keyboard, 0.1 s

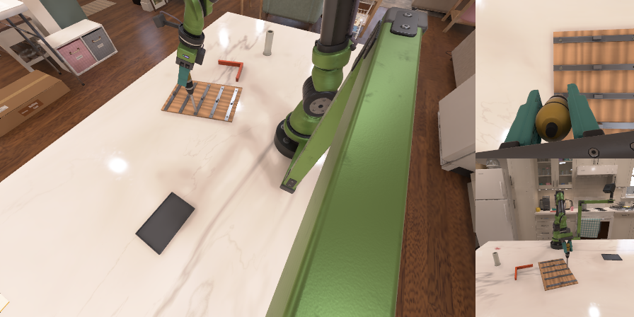R -183 362 525, -40 91 1, 5 1 100, 33. Camera 530, 0 87 50, 100 0 0

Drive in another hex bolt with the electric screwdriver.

> f2 x10
